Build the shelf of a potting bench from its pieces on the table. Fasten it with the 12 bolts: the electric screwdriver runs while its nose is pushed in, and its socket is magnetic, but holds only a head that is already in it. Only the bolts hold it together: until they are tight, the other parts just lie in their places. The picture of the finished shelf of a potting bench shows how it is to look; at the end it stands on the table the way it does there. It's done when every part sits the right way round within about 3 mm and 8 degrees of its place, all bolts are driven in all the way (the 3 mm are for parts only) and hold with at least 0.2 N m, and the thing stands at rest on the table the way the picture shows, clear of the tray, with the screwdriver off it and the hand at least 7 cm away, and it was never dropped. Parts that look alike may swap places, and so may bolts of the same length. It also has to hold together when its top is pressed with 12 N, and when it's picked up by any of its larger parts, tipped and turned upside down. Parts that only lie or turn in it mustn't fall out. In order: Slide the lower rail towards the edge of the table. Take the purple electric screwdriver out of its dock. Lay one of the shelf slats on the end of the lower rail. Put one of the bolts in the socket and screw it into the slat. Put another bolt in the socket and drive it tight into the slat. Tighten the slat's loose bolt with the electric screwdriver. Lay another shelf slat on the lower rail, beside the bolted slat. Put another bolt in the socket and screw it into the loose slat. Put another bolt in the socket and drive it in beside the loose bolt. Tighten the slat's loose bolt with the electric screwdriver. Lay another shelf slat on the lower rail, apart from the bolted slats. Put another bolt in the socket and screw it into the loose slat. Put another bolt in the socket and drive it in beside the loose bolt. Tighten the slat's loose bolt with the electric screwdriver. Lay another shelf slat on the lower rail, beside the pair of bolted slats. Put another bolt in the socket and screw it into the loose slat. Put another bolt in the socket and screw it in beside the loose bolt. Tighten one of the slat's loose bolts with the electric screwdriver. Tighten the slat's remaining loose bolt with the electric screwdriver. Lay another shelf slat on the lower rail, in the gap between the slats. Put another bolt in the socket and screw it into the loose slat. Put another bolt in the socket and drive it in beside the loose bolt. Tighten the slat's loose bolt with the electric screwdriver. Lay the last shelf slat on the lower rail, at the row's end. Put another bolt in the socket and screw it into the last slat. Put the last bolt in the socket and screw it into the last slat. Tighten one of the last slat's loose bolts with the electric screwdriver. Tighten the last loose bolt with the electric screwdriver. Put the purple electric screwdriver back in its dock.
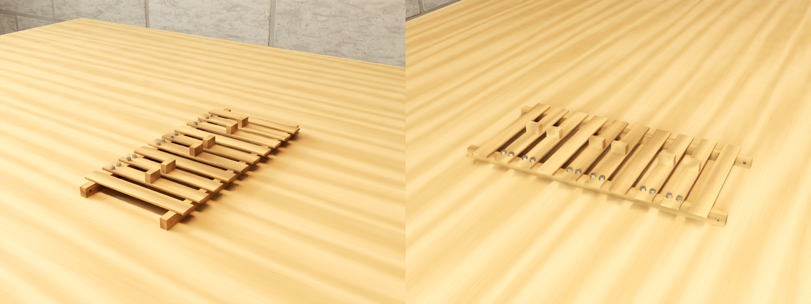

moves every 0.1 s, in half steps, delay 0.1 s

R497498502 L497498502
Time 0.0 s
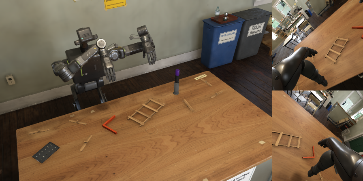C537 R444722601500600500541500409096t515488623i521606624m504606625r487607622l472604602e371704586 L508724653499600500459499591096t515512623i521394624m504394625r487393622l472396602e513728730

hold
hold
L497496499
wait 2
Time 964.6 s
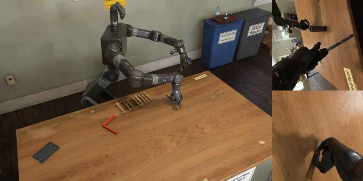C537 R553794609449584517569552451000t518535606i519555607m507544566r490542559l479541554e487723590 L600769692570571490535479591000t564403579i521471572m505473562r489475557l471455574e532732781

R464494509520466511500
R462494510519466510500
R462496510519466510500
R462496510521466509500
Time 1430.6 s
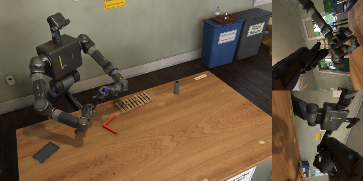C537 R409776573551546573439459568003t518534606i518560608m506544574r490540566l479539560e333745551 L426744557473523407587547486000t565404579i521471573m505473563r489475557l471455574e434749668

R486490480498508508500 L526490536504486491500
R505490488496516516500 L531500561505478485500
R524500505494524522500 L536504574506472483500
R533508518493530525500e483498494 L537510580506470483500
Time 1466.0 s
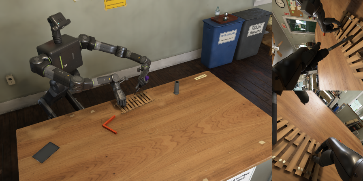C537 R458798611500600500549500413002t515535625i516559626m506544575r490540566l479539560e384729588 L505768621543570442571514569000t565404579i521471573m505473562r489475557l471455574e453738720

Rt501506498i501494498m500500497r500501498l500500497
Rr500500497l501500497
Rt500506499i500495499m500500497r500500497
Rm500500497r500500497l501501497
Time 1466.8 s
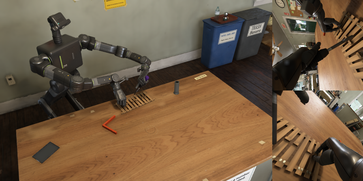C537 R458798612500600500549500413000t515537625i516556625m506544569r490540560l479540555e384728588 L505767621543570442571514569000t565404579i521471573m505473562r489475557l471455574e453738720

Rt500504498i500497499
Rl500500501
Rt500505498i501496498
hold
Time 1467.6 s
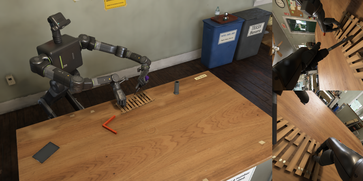C537 R458798611500600500549500413000t515537625i516556626m506544567r490541559l478541554e384729588 L505767621543570442571514569000t565404579i521471573m505473562r489475557l471455574e453738720

Rt500505498
Rt500504499i500497499
Rm500500501r500500501l501500501
Rt500506498i500496498
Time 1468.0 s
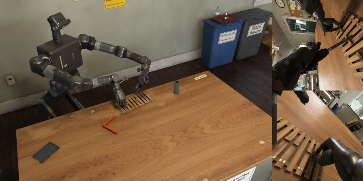C537 R458798611500600500549500413000t515536625i516556626m506544567r490541559l478541554e384729588 L505767621543570442571514569000t565404579i521471573m505473562r489475557l471455574e453738720

Rt500505498
hold
Rt501505499i501495499
Rm500500499r500500499
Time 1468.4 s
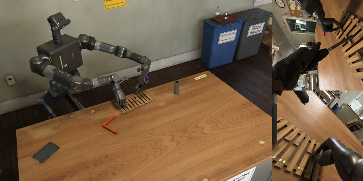C537 R458798611500600500549500413000t515537624i516556625m506544568r490541560l479541554e384729588 L505767621543570442571514569000t565404579i521471573m505473562r489475557l471455574e453738720

Rl500500499
Rt500506498
Rt500505498
Ri500496498
Rl500500501
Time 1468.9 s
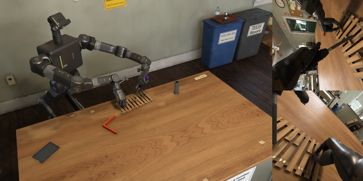C537 R458798611500600500549500413000t515537624i516556626m506544567r490541559l479541554e384729588 L505767621543570442571514569000t565404579i521471573m505473562r489475557l471455574e453738720

Rt500506498
Ri501495499
Rl500500499
hold
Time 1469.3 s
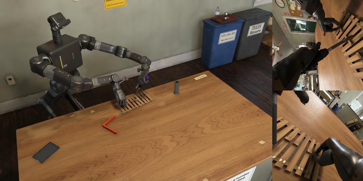C537 R458798611500600500549500413000t515537624i516556625m506544567r490541559l478541554e384729588 L505767621543570442571514569000t565404579i521471573m505473562r489475557l471455574e453738720

Ri501495498m500500499
hold
hold
hold
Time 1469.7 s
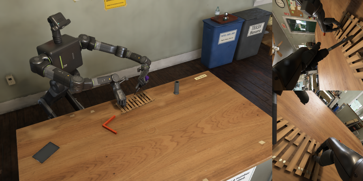C537 R458798611500600500549500413000t515537624i517556625m507544566r490541559l478541553e384729588 L505767621543570442571514569000t565404579i521471573m505473562r489475557l471455574e453738720

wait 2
Rt501505499
hold
R497496499500498500500
R500496500500496500500r500501499
R500496500500494500500e498510501
R500498500
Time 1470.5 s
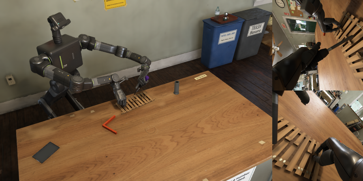C537 R459798611500600500550500414000t515537624i517556625m507544566r490542559l478541553e384728588 L505767621543570442571514569000t565404579i521471573m505473562r489475557l471455574e453738720

hold
hold
hold
hold
hold
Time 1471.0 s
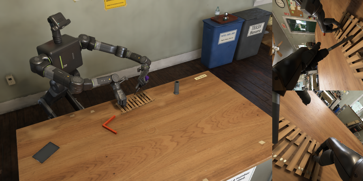C537 R459798611500600500551500414000t515537624i517556625m507544566r490542559l478541553e383730588 L505767621543570442571514569000t565404579i521471573m505473562r489475557l471455574e453738720

hold
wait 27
Rt500505499i500496499
Rt500502500i500499500
Rt500499500i500501500
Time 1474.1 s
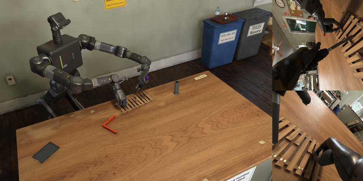C537 R459798612500600500551500414000t515537625i516556625m507544566r490542559l478541553e383730588 L505767621543570442571514569000t565404579i521471573m505473562r489475557l471455574e453738720

hold
Rt500498500i500502500
Rt500497500i500503500
Rt500495500i499505500m500500501r500500501l500500501
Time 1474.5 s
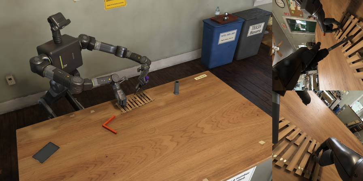C537 R459798611500600500551500414001t515535625i516558625m507544566r490542559l478541553e383730588 L505767621543570442571514569000t565404579i521471573m505473562r489475557l471455574e453738720

Rt500494500i499506500m500499503r500500502l501499502
Ri499505500m500499505l501498503
Rm500500505r500500502l501498503
Ri499502500m500500505r500500502
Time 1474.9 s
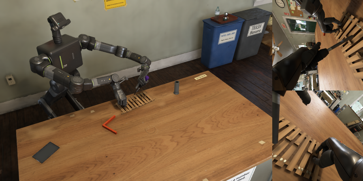C537 R459798611500600500551500414009t515529625i516564625m507543570r490542560l479539556e383730588 L505767621543570442571514569000t565404579i521471573m505473562r489475557l471455574e453738720

Rm500500502l500500502
Rm500500502r499500502
hold
Rr500500502l500500501
R497488502l500500501
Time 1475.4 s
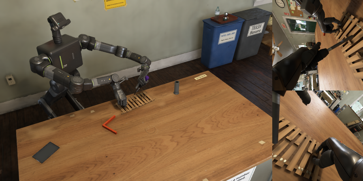C537 R459798611500600500551500414011t515528625i515565625m507543574r490542563l479539558e383730588 L505767621543570442571514569000t565404579i521471573m505473562r489475557l471455574e453738720

R497478502l500500501e499504498
R497466499r500499501e495506496
R496462498e494510494
R498462497r500499501
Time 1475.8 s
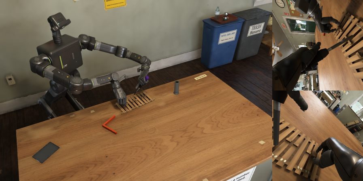C537 R459794612500600500551500414011t515528625i515565625m507543574r490541565l479539559e383730587 L505767621543570442571514569000t565404579i521471573m505473562r489475557l471455574e453738720

R496470498r500499501e498506497
R498480497
hold
R497496499
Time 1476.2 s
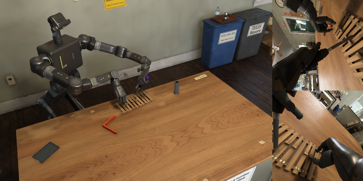C537 R459789611500600500551500414011t515528625i515565625m507543574r490540566l479539559e382731586 L505767621543570442571514569000t565404579i521471573m505473562r489475557l471455574e453738720

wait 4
Rt500496500i500505501
Rt500485502i499518502
Rt500471501i499527501
Rt501469499i500533497
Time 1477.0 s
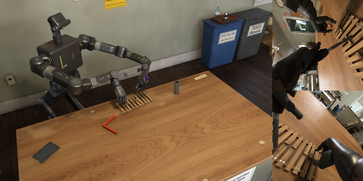C537 R459789611500600500551500414025t515520626i514577627m507543574r490540566l479539559e382731586 L505767621543570442571514569000t565404579i521471573m505473562r489475557l471455574e453738720

Rt500473496i501524496
hold
Rt500492498
hold
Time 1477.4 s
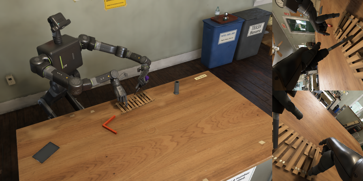C537 R459789611500600500551500414070t515489623i515605624m507543574r490540566l479539559e382731586 L505767621543570442571514569000t565404579i521471573m505473562r489475557l471455574e453738720

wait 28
Rt500507502i500493502
R496494498500494500500t500512502i500487502 L485492497501500497500
R494490494500488500500t500515501i500483498 L469488495498500492500
R491482489500480500500t500512498i500488495 L467488496
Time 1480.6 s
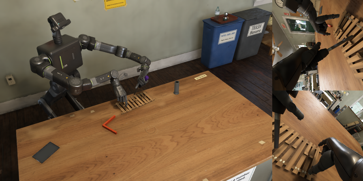C537 R459789611500600500553500415059t515496625i515596626m507543574r490540566l479539559e382731585 L504767620543569442571514569000t565404579i521471573m505473562r489475557l471455574e453738721

R488476484500470500500t500509493i500490488
R489474481500464500500t500510486i501489485
R490474478502462499500t500510485i501489488
R490476478502460499500t501510488i502490494
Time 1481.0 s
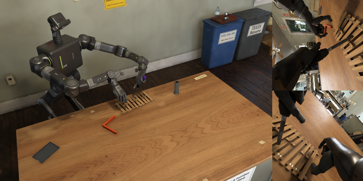C537 R457785608500600500569500428035t516511615i516578611m507543574r490540566l479539559e378729577 L501766620545567441571513569000t565404579i521471573m505473562r489475557l471455574e452739724

R488478475500460500500t501512494i501491498
R489482477500460500500t501510498i501489500e469480455
R489484477500462500500t501511499i501489500 L494494501499500498500
R490490478502460499500i501495500 L471488498497500490500
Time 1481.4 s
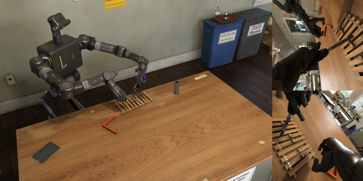C537 R455781603500600500586500450016t517524607i517566608m507543574r490540566l479539559e372726568 L501766620545567441571513569000t565404579i521471573m505473562r489475557l471455574e452739724

R488494479502460499500t501505500i501496500 L439482494493500481500
R488496479502460499500t500505500i500498500 L410476488489500474500
R488498479500460500500t499497499i500496498 L397472486487500470500
R490504478500460500500t500504497i501491496m500500497r500500498l500501498e472490475 L394468485487500470500
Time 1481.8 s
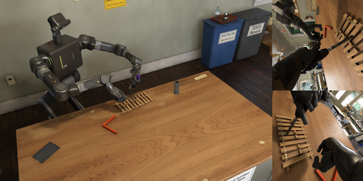C537 R454780599500600501597500475006t517531607i518561608m507543574r490540566l479539559e365724561 L490763618554557438572507569000t565404579i521471573m505473562r489475557l471455574e450739731

R490508478500460500500t501510495i503486493r500500497l501500497 L395468487487500470500
R490514478500462500500t502513494i503487493m500500497r500500497l501501497 L397468486487502470500
R489518481502460499500t500496502i498507503m499500503r500500502l500500502 L397472486486502471500
R488520479502460499500t500496503i499510505r500500502 L412484488488502475500
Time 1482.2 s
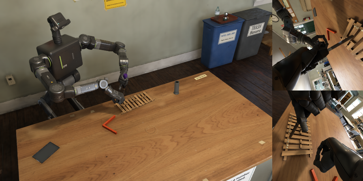C537 R452783595499600500600501502000t518538602i520550603m507543571r490540563l479539556e360722556 L470757615564539433573498568000t565404579i521471573m505473562r489475557l471455574e448738739

R487522478500460500500i498510505m500500502r500500502l500500502 L434504490492500482500
R489526477500462500500i499504502m500500501r500500501l500500501 L462520494496500489500
R489532477500460500500t500500501 L485530497
R490536476500460500500 L496522500
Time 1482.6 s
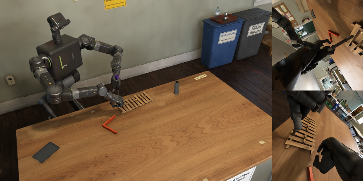C537 R450788590499600501596501528003t518534606i518560608m506543574r490540566l479539559e357724554 L459758614567528431573493568000t565404579i521471573m505473562r489475557l471455574e443748739

R491538477500462500500 L498510501
R494530482501470497500
R493522488501478497500e501516506
R494510494499486498500
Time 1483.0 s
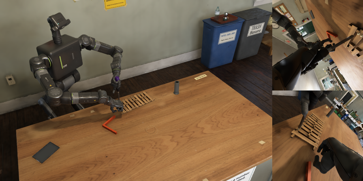C537 R449795586500600501587500549003t518534606i518560608m506543575r490540566l479539559e356729555 L459761614567527431573493568000t565404579i521471573m505473562r489475557l471455574e441749740

hold
R497498499
hold
hold
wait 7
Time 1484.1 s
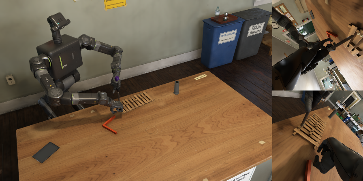C537 R449796586500600500585500553003t518534606i518560608m506543575r490540566l479539559e356729555 L459760614567527431573493568000t565404579i521471573m505473562r489475557l471455574e441749740

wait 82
L498498501
L499504503
L500512504
L500516504
L500514504
L499510503
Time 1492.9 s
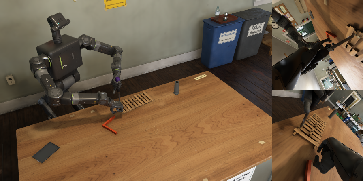C537 R449796586500600500585500553003t518534606i518560608m506543575r490540566l479539559e356729555 L460763614567527431573493568000t565404579i521471573m505473562r489475557l471455574e441749740

L498506501
L499502498
hold
L500500500
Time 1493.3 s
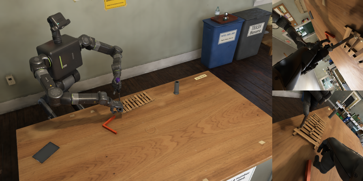C537 R449796586500600500585500553003t518534606i518560608m506543575r490540566l479539559e356729555 L460764615567527431573493568000t565404579i521471573m505473562r489475557l471455574e441749741

L500500504
L497500506
L494500506
L492500502
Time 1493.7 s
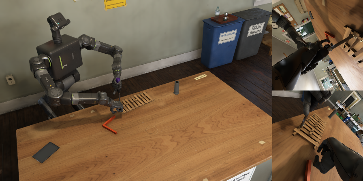C537 R449796586500600500585500553003t518534606i518560608m506543575r490540566l479539559e356730555 L460764615567528431573493568000t564403579i521471573m505473562r489475557l471455574e441749741

L494500497
L496500493l500500499
hold
L501496497e506494499
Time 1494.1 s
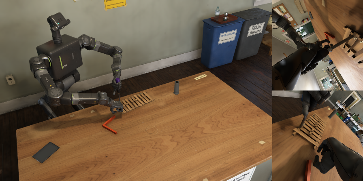C537 R449796586500600500585500553003t518534606i518560608m506543575r490540566l479539559e356730555 L460765615567528431573493568000t565404579i521471573m505473562r489475557l471455574e440750741

L502496499
L501496502
hold
L497494502
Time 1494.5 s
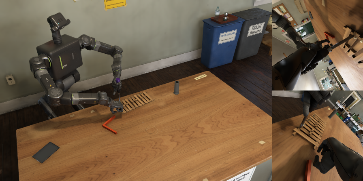C537 R449796586500600500585500553003t518534606i518560608m506543575r490540566l479539559e356730555 L460765615567528431573493568000t565404579i521471573m505473562r489475557l471455574e441749741

hold
hold
L497500499
L499506498
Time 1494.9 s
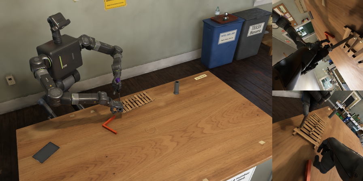C537 R449796586500600500585500553003t518534606i518560608m506543575r490540566l479539559e356730555 L460765615567528431573493568000t565404579i521471573m505473562r489475557l471455574e441749741

L499514498
L501522497
L501526495
L505530493
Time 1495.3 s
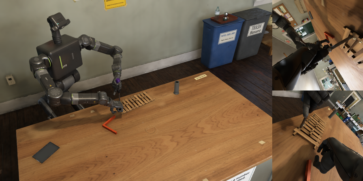C537 R449796586500600500585500553003t518534606i518560608m506543575r490540566l479539559e356730555 L460766614567528431573493568000t564403579i521471573m505473562r489475557l471455574e441750740

L506534494
hold
hold
hold
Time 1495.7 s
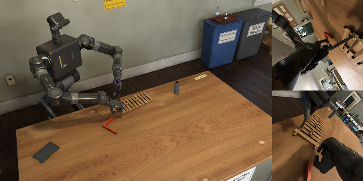C537 R449795586500600500585500553003t518534606i518560608m506543575r490540566l479539559e356730556 L461767614566530431573493568000t563403579i521471573m505473562r488475557l471455574e442749739

hold
L503530501
hold
hold
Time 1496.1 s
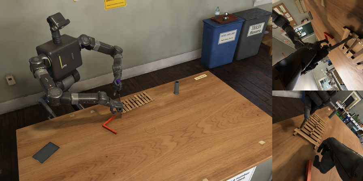C537 R449796586500600500585500553003t518534606i518560608m506543575r490540566l479539559e356730556 L461767613566530432573493568000t563403579i521471573m505473562r488475557l471455574e442749739

hold
hold
hold
hold
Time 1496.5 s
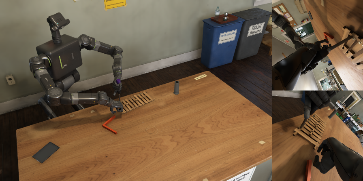C537 R449796586500600500585500553003t518534606i518560608m506543575r490540566l479539559e356730555 L461767614566530432573493568000t563403579i521471573m505473562r488475557l471455574e442749739

hold
hold
hold
hold
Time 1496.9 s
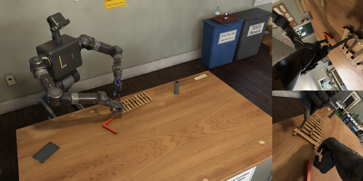C537 R449796586500600500585500553003t518534606i518560608m506543575r490540566l479539559e356730555 L461767614566530432573494568000t563403579i521471573m505473562r488475557l471455574e442749739

hold
hold
hold
hold
